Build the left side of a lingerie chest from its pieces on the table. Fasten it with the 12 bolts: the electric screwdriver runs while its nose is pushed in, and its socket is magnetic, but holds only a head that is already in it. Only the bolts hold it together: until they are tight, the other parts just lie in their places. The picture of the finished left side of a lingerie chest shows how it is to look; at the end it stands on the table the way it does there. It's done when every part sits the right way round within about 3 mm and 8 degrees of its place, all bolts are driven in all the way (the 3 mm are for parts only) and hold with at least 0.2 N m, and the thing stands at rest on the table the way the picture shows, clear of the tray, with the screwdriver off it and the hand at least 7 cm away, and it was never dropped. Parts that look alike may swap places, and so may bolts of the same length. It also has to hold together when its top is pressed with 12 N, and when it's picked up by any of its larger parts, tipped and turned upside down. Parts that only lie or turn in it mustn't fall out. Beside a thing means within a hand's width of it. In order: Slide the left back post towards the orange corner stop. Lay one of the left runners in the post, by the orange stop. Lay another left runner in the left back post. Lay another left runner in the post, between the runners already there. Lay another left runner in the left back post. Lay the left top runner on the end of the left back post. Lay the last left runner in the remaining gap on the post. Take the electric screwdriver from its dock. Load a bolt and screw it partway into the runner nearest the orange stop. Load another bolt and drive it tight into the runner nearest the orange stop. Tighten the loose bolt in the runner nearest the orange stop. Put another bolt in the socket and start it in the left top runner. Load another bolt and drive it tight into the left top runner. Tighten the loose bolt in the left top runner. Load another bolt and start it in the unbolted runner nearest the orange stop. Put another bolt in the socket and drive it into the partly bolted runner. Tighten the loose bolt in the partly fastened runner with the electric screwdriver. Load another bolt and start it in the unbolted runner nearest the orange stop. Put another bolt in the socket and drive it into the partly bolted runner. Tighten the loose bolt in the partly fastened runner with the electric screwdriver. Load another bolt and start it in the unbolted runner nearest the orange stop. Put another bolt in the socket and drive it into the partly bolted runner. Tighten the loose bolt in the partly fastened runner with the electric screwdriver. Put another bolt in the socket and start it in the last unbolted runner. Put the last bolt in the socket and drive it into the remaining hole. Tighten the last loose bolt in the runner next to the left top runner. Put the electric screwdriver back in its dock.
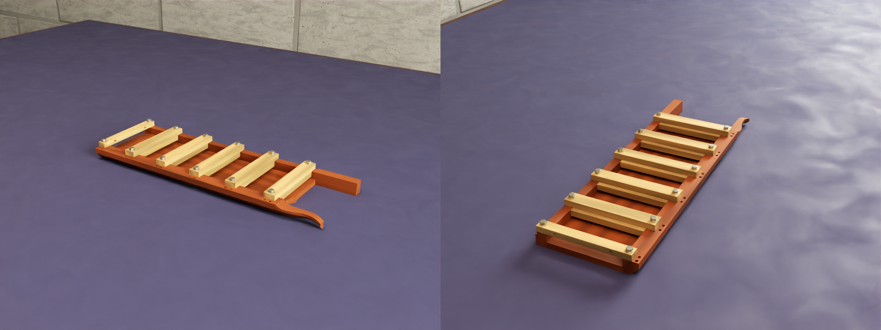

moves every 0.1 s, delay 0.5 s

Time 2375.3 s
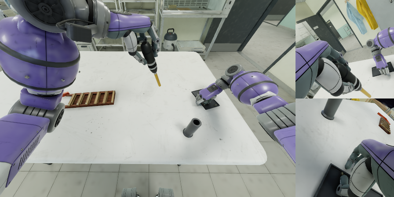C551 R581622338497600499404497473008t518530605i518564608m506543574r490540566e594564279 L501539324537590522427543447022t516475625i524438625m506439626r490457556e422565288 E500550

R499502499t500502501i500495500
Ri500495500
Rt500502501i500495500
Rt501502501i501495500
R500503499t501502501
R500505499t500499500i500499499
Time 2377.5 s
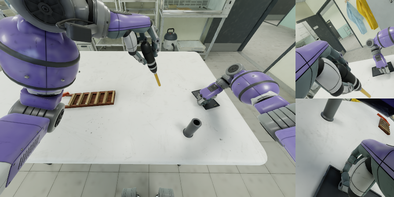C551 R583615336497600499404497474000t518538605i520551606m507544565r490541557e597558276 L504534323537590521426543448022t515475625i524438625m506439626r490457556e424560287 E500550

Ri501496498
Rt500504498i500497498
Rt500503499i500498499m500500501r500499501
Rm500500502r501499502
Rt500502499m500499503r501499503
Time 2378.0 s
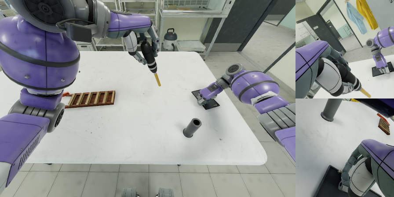C551 R583616336497600499404497474000t518538606i519551607m507545563r489543555e597558276 L504534323537590521426543448022t515475625i524438625m506439626r490457556e424560287 E500550

Rm500499503
Ri500499499m500499503r500499503
Rm500500503
Rr500499502
Ri500499500m500500502 Lt503478494
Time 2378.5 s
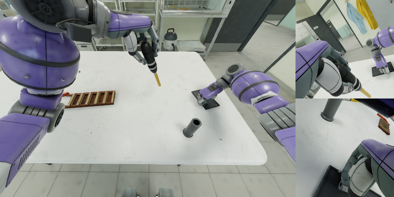C551 R580621338497600499404497473000t518538606i519551608m507544564r490542557e594564278 L501539324537590522427543447022t515475625i524438625m506439626r490457556e422565287 E500550

Rr500500501
Rt500501500r500500501
Rm500500501
hold
Rt500502499r500500501
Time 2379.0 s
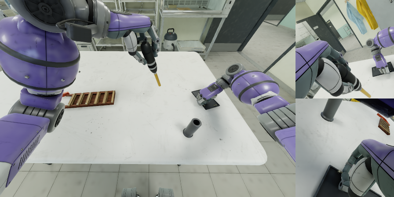C551 R583616336497600499404497474000t518538606i519551607m507544568r490541560e597558276 L504534323537590521426543448022t515475625i524438625m506439626r490457556e424560287 E500550

hold
hold
Rt500501499 Lt501477494
hold
hold
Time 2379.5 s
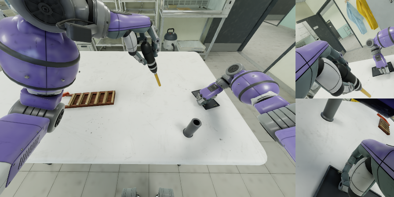C551 R580621338497600499404497473000t518538606i519551608m507543569r490541562e594564278 L501539324537590522427543447022t516476625i524438625m506439626r490457556e422565287 E500550

Lt501477493
R500503500t500502499
R500507500
R500510500
R501512500t500501500
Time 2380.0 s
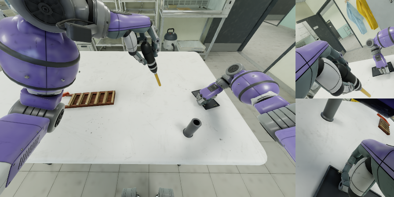C551 R580621338497600499404497473000t517538606i519551608m507543569r490541562e594564278 L501539324537590522427543447022t516475625i524438625m506439626r490457556e422565287 E500550

R502512500t500501500m500500501
Rt500498501i499505503m500500502r500499502
Rt500496501i498510504r500499503
Rt500495502i498512504m499500502r500499503
Rt500494503i497513506m499500502r500500502
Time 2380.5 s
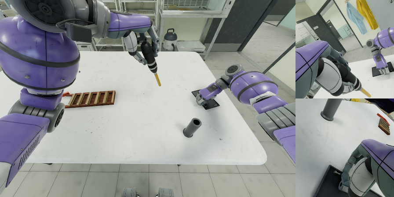C551 R580622338496600499404496473000t517538605i520550604m507543569r490541562e594564279 L501539324537590522427543447022t516475625i524438625m506439626r490457556e422565288 E500550

Rt500493503i497513507m500500502
Rt500492505i499504502m500500502
Rt500491506
R501505499t500490507
R502501499t500489507
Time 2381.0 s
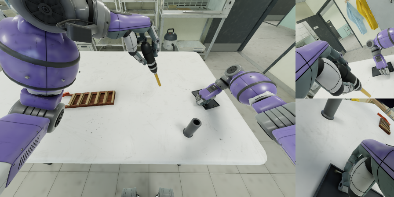C551 R580623338497600499404496473000t518538603i519556604m506543572r490540565e593564280 L501540324537590522427543447022t516475625i524438625m506439626r490457556e422566288 E500550

R502497499i500501501
R502494500t500490505i500499500 Lt500478494
R502493500
Rt500498501 Lt500478493
Rt500505498
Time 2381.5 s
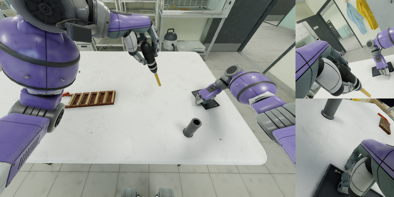C551 R580623338497600499404497472002t518536604i518563608m506543574r490540566e594564279 L501539324537590522427543447022t516475625i524438625m506439626r490457556e422565288 E500550

Rt500507497
hold
hold
Lt502478494
hold
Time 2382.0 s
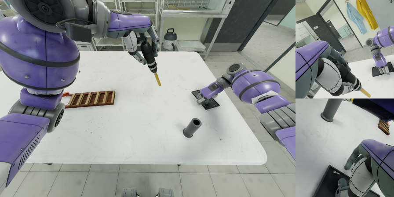C551 R583615336497600499404497474012t517526609i518562608m506543574r490540566e597558276 L504534323537590521426543448022t515475625i524438625m506439626r490457556e424560287 E500550

hold
hold
hold
hold
hold
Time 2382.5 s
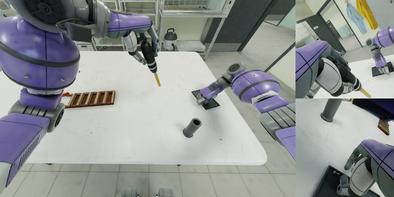C551 R583615336497600499404497474006t517532607i518562608m506543574r490540566e597558277 L504534323537590521426543448022t515475624i524438625m506439626r490457556e424560287 E500550

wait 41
Lt502477494
hold
hold
hold
hold
hold
Lt502477493
hold
hold
Li498510497
hold
hold
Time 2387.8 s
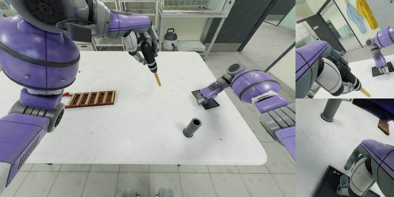C551 R581620338497600499404497473006t517532607i518562608m506543574r490540566e594563279 L501539324537590522427543447022t516475625i524438625m506439626r490457556e422565287 E500550

hold
hold
hold
Lt501478493
hold
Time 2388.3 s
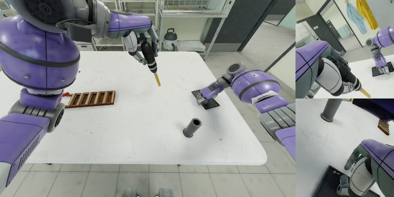C551 R581620338497600499404497473006t517532607i518562608m506543574r490540566e594563279 L501539324537590522427543447022t516475625i524438625m506439626r490457556e422565287 E500550

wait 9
R501495498500499500500t500497500i500503500 L497499496
R503486494500498500500 L492498488
R504485492500498500500 L487498481
R503493493500498500500 L484499478
R501501495500498500500 L485500479499500500500
L487500483
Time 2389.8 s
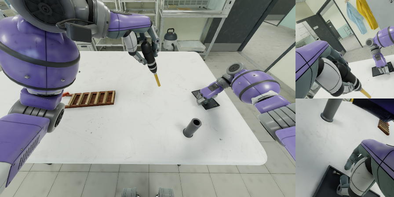C551 R581620337497600499404496472006t517532607i518563608m506543574r490540566e595563278 L501539323537590522427543447022t516475624i524438625m506439626r490457556e422565287 E500550

L491499488
L495499494
hold
hold
hold
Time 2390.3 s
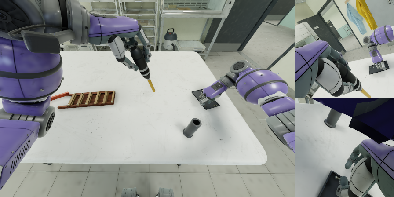C551 R582616335497600499405497469010t517529607i518565608m506543574r490540566e598563276 L494539314537590522427543447022t516475624i524438625m506439626r490457556e415567283 E500550

hold
hold
Lt500478494
hold
hold
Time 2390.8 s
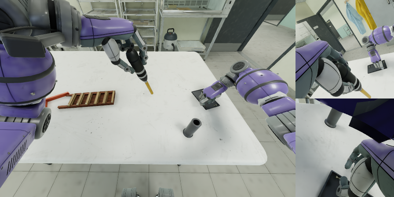C551 R585611333497600499405497470010t517529607i518565608m506543574r490540566e600558274 L495534311538590521426543447022t516475624i524438625m506439626r490457556e416561282 E500550

hold
hold
Lt502477494
hold
hold
hold
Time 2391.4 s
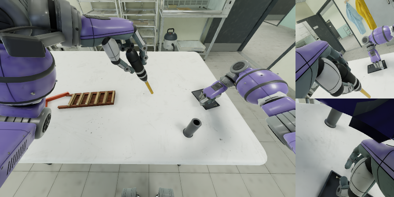C551 R582616335497600499405497469010t517529607i518565608m506543574r490540566e598563276 L493539312537590521427543447022t515476625i524438625m506439626r490457556e414566282 E500550

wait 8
R500501500 L501500501
R500504500 L505500510t503477494
R499507500500501500500 L509500520
R499509499 L513500526t503477493
R500510498 L514500527t502477493
R500509499 L513500523
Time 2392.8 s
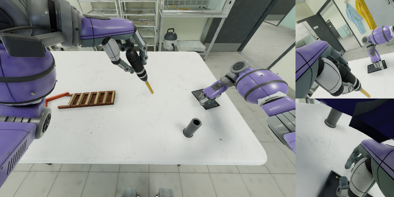C551 R582616335497600499405497469010t517529607i518565608m506543574r490540566e598563276 L493539312537590521427543447022t515476625i524438625m506439626r490457556e414566282 E500550

R500507499 L510500517
R499505500 L506499510501499500500
R500504500
R500504500 L500499500
R500505500i500500499
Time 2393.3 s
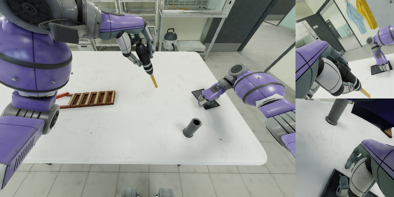C551 R584615332497600499404497471010t517529607i518565608m506543574r490540566e599559273 L501534322537591520426542447022t516475625i524438625m506439626r490457556e421560286 E500550

R500505499
Lt501478493
Rt500498502
hold
hold
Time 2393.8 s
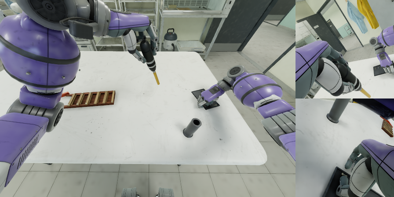C551 R582622335497600499405497470009t518530605i518565608m506543574r490540566e597565276 L500540327537590522427543446022t516475625i524438625m506439626r490457556e422565288 E500550

hold
Rt500498503
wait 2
Rt500501502i500497500
R500503500t500504501i500495500
hold
Ri500495500
Rt500502501i500495500
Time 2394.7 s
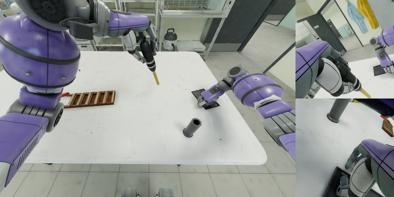C551 R582622334497600499405497470010t517530605i518565607m506543574r490540566e597565276 L500540327537590522427543446022t516475624i524438625m506439626r490457556e422565288 E500550

R499502499
Rt500502501i500495500
Ri501495500
Rt500502501i500500499
Rt500503501i500501499
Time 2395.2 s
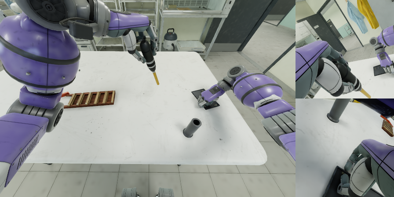C551 R582622335497600499405497470002t517534605i518559608m506543574r490540566e597565276 L500540327537590522427543446022t516475624i524438625m506439626r490457556e422565288 E500550

R500503500
Rt501503501 Lt500478494
R499504499
Rt500502501
Rt500499500i500499499
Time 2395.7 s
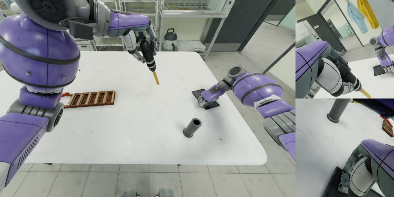C551 R582622334497600499405497470000t517537606i519557608m506543574r490540566e597565276 L501540327537590522427543446022t516475624i524438625m506439626r490457556e422565288 E500550

Rt501501499i501496498m500500498r500500498 Lt502477494
R499503499m500500497r500500497
R499500499m500500497
R500498499m500500497r500500497
R500495499i500498499m500500497r500500497
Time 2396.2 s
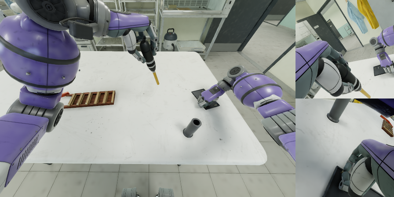C551 R582623335497600499405497470000t517539605i518558608m506543574r490540566e596565276 L501540327537590522427543446022t515476625i524438625m506439626r490457556e422565288 E500550

R500493500t500503499i500497499m500500497
R500491500t500504499m500500497r500500497
R500502500t500504499i500497499m500500497
Rm500500497r500501497
Ri500497499m500500497
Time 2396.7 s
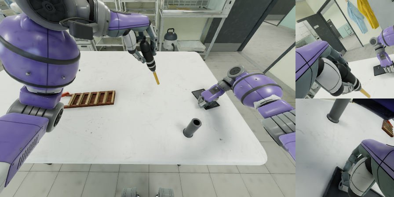C551 R585617332497600499404497471000t518538605i519556607m506543570r490540562e599560273 L503534326537590521427543447022t515476625i524438625m506439626r490457556e424559287 E500550

R500500500t500503499m500501498
Rm500501498r500501499
Ri501497499
Rm500501499r500501499
Rr500501499
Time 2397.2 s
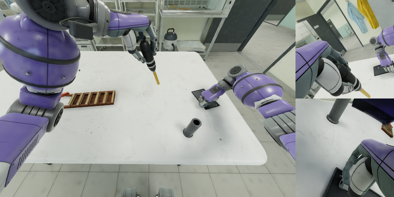C551 R585616332497600499404497471000t518542605i519553606m506543565r490541558e599560273 L503534326537590521427543447022t515476625i524438625m506439626r490457556e424559287 E500550

Ri500497499
Lt503477493
hold
hold
Rt501504499i501497499 Li498510496
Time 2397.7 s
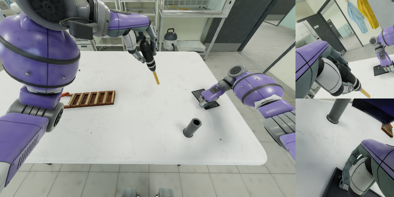C551 R582622334497600499405497470000t518542605i520553606m506545563r490543556e597565275 L500540327537590522427543446022t515476625i524438625m506439626r490457556e422565287 E500550

Lt501478493
Rt501504498
R500498500i500496498
hold
R500501500
hold
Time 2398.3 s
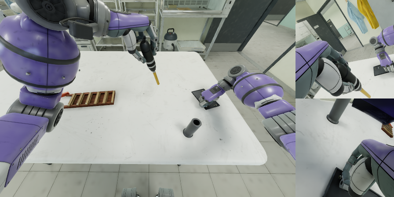C551 R582621334497600499405497470000t518542605i520553607m506545563r490543556e597565275 L500540327537590522427543446022t516475625i524438625m506439626r490457556e422565288 E500550

R500500500t500501499i500499499m500500502r500499502
R500498500t500495501i499505501m500499504r500498506
R500497500t500491502i499509501m500497508r500498506
R500496500t500491503m500499509r500499506
Rt500494500r500499505
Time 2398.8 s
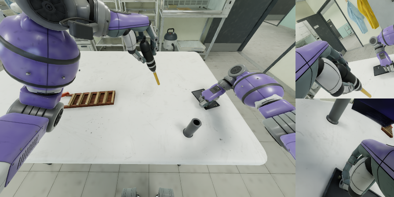C551 R585616332497600499404497471000t518542605i519552607m506545563r490543556e599560273 L503534326537590521427543447022t516476624i524438625m506439626r490457556e424559287 E500550

hold
Rm500500502
Rr500500501
hold
hold
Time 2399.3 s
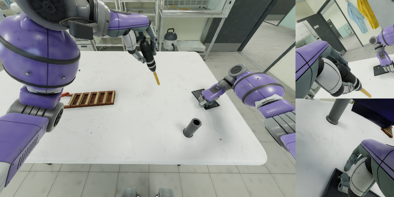C551 R585615332497600499404497471003t518533608i518561608m506543572r490541563e599559273 L503534326537590521427543447022t516476624i524438625m506439626r490457556e424559287 E500550

hold
hold
hold
Lt500478494
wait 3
Lt502477494i498509497
hold
hold
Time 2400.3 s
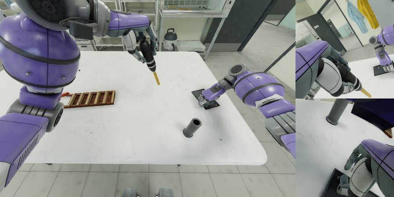C551 R582620334497600499405497470005t518532606i518562608m506543574r490540566e597565275 L500540327537590522427543446022t515476624i524438625m506439626r490457556e422565287 E500550

hold
hold
hold
hold
hold
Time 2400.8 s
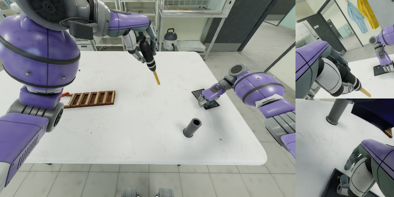C551 R582620334497600499405497470005t518532606i518562608m506543574r490540566e597565275 L500540327537590522427543446022t515476625i523438625m506439626r490457556e422565287 E500550

hold
hold
Li499509497
hold
hold
Lt502477493
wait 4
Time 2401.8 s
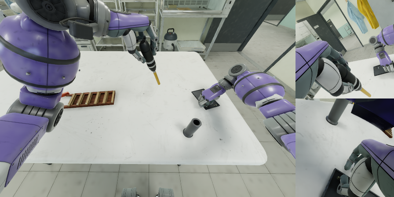C551 R582620334497600499405497470005t518532606i518562608m506543574r490540566e597565275 L500540327537590522427543446022t515476625i524438625m506439626r490457556e422565287 E500550

Rt500499500i500501500 L498500499
R501500501499504501500 L491503492
R501499502497509502500 L483507484
R501498503496513502500 L474511477
R501497503495516503500 L470513472
R501497502495518503500 L470513473
R501496501494519503500 L473512476499501500500
R501496501494519502500 L480509481
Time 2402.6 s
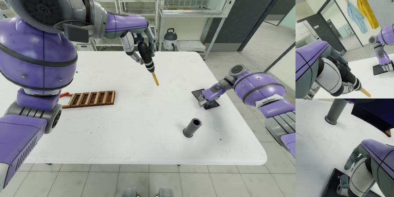C551 R585614333495600497403495476006t518531606i518562608m506543574r490540566e599559273 L500536323537590522427543447022t515475625i524438625m506439626r490457556e420561285 E500550

R500496502494519502500 L486506486
R500498501494519501500 L492503492
R501497500495519500500 L497501497
R500497500495519500500
R500496500494519500500
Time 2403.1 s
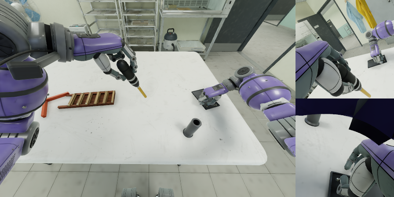C551 R582618336489599490401490507007t518531606i518563608m506543574r490540566e600566272 L484547311537590522427543447022t515475625i524438625m506439626r490457556e405573270 E500550

R500497500494519500500e511499486
R500496501494519499500
R500497501494519499500
R500497501494519499500
R500496500495519498500
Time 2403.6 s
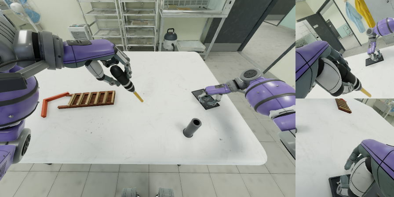C551 R582617336484597484409492541007t518531606i518563608m506543574r490540566e604568265 L482548309537590521427543447022t515475625i524438625m506439626r490457556e403573268 E500550

R500496500495519498500
R501497501495519497500
R501498502494519497500
R501498502494518497500
R501497502495519497500 Lt502477493
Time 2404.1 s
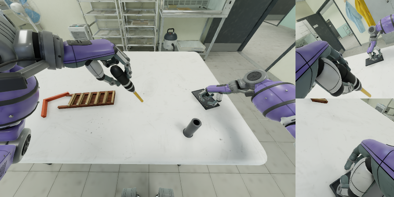C551 R582615336480596480426499567007t518531606i518563608m506543574r490540566e608567259 L482548309537590521427543447022t515475625i524438625m506439626r490457556e403573268 E500550

R501497502495519496500
R501497502495518496500
R502497503495518495500
R501497504496519495500
R501497504496519495500
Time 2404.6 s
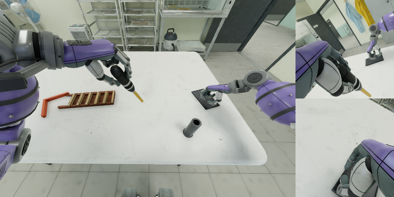C551 R582613337479595478453510588007t518531606i518563608m506543574r490540566e612566254 L482548309537590521427543447022t515475625i524438625m506439626r490457556e403573268 E500550

R501497504496519495500
R502497504495519495500
R501497505496519495500
R501498505496518494500
R501498505497518494500
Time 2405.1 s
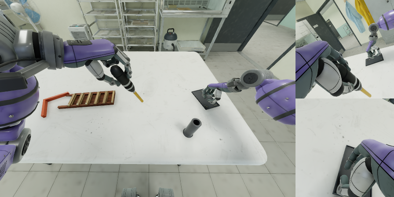C551 R583612339479595477489521597007t518531606i518563608m506543574r490540566e614563253 L482548309537590521427542447022t515475625i524438625m506439626r490457556e403573268 E500550

R502499505497519494500e495499511
R502500505497519494500
R502499506497519494500
R501498507497519494500
R502498508498519494500
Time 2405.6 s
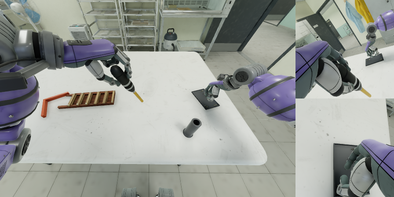C551 R584610341480595477523527593007t518531606i518563608m506543574r490540566e612564257 L482548309537590521427542447022t515475625i524438625m506439626r490457556e403573268 E500550

R502499508498518494500
R503499507498518493500
R503499506498518493500
R503500506499519494500
R503500507500519494500
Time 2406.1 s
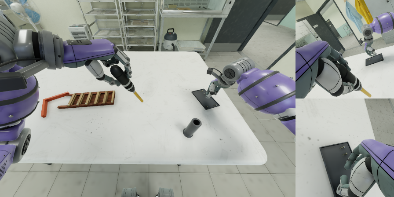C551 R588604342482596480557527578007t518531606i518563608m506543574r490540566e609559262 L484543308537590521426542447022t515475625i524438625m506439626r490457556e405567268 E500550

R502501508500518494500
R502501508500518494500
R503501507500519493500
R504501507500519493500
R504502507501519494500
